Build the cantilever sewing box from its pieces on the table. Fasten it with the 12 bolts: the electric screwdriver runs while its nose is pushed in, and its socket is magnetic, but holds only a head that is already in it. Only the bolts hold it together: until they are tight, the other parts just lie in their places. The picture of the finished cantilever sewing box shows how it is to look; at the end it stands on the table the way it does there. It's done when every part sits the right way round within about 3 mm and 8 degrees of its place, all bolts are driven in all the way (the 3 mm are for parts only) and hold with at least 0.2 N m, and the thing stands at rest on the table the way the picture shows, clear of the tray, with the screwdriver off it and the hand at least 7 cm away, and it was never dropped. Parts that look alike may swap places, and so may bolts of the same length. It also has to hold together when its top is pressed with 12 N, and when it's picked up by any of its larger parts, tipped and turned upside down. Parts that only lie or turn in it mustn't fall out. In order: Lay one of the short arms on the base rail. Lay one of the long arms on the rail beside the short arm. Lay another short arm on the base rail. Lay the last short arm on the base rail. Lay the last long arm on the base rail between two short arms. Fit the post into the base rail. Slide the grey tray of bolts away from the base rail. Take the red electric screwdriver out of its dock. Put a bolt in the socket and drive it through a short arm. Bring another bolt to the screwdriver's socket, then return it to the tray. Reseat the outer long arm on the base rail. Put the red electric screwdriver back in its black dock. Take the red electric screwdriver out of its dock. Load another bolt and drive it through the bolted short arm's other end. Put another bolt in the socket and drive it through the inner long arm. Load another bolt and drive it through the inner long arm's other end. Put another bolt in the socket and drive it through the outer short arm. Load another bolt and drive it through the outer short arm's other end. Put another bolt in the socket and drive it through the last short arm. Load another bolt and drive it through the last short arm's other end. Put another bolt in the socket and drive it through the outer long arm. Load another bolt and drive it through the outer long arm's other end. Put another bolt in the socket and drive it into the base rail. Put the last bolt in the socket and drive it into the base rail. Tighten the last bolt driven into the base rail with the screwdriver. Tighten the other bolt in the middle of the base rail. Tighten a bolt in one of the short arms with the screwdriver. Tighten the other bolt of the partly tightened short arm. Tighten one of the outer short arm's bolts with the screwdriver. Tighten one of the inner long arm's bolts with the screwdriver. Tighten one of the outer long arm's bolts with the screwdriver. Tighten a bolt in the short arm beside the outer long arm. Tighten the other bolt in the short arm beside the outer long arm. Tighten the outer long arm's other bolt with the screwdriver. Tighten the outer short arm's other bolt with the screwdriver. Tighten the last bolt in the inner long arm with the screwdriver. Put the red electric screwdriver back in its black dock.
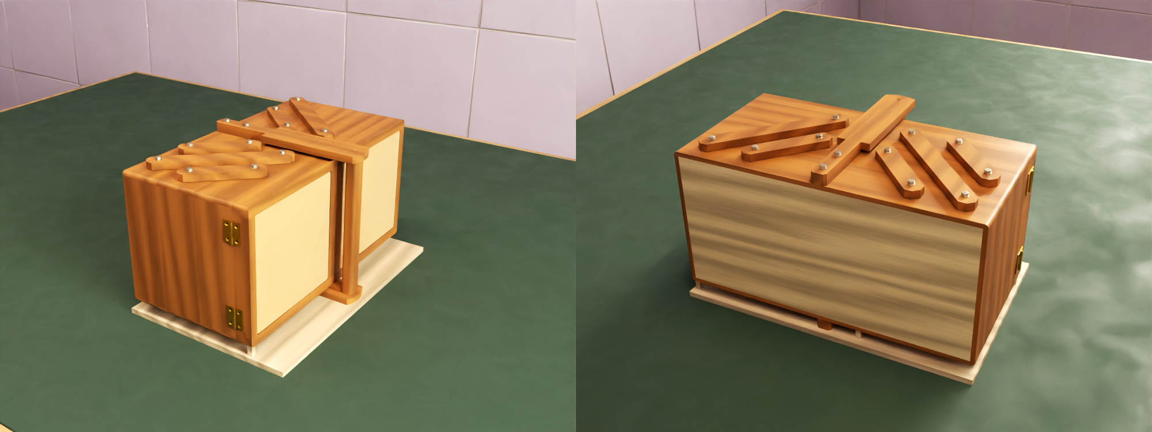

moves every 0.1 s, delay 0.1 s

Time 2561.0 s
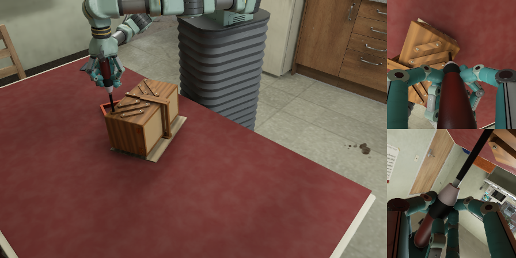C538 R426635493531511406595501531021t500466647i509507641m493508640e437623613 L423631491495600497422495438027t500522632i518490631m482491631e495574513

Rt501534484m494486500 Lt501485489i480513483
Rt501532485i487480486m495488500 Lt501485489m515509490
Rt500517495i493492495m499497500 L501499502t501485489
Rt500500501i500501500m500500499 L501497502t501485489
R503497503t500499500i501501500m499501500 L501496502t501485489
R502497503t500501500i500499500m500499500 L501496503t501485489i479513483
R502497502t500501499i501500500m499500500 L501496503i479513482
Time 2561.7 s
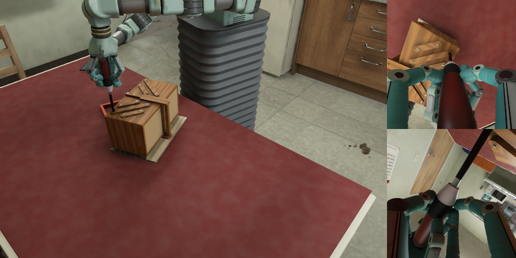C538 R426635493531511406595501532025t500462648i510507642m493508640e437623613 L423630491496600497422495438027t500523632i518490631m482491632e495574513

Rt500499499i503501500m497501500
Rt500490499i521511503m478511504
Rt500485499i529516504m467516505
Rt500490499i523512504m474512505 Li479514482
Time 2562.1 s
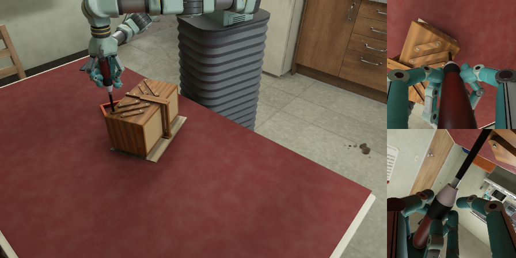C538 R427635492531511406595500532053t500454647i525515644m476516644e437623613 L423630491496600497422495438026t500523632i518490632m482491632e494573513

Rt500499500i512506502m487506503
Rt500506500m494501501
Rt500507500m499500500
hold
